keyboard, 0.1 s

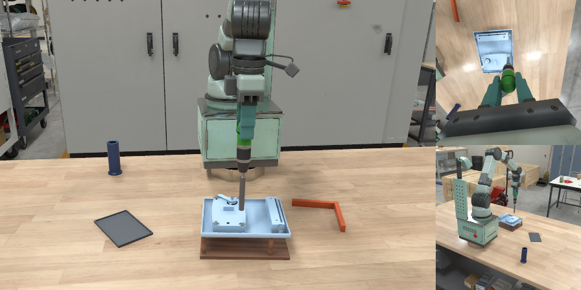R 60 264 795, -2 100 0, 12 1 -99, 31. Camera 573, 0 35 94, 100 -1 0

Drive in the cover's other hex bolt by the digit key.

> a8 f2 x31
